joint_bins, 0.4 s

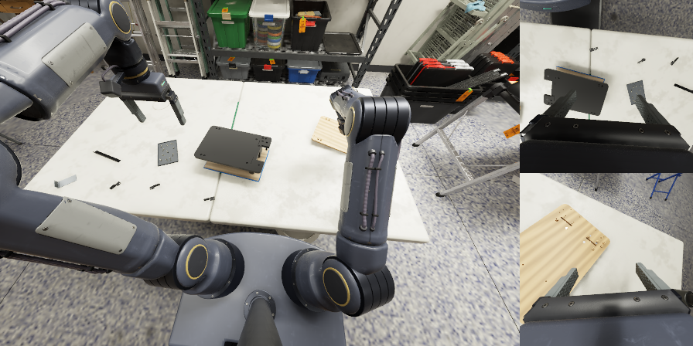R joints -17 55 -34 65 -31 68 73, 591 -357 134, -6 -57 -82, -89 -34 31, 108. L joints 1 5 1 82 -20 93 -1, 403 323 356, 0 0 -100, 0 100 0, 110. Torso joints 455. Base. Camera 41 7 694, 52 5 -85, 10 -100 0

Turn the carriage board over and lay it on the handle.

99 143 124 146 82 119 118 250 128 128 128 128 128 128 128 255 128 128 128 128
